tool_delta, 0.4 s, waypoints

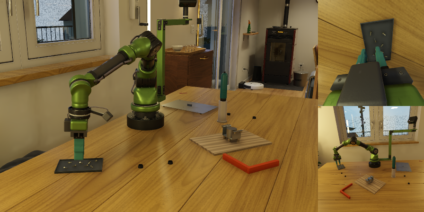R -252 428 1014, -6 100 -1, -17 0 99, 28. Camera 1244, 0 26 97, 100 -1 0

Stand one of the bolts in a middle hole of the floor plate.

R510511494500494515500
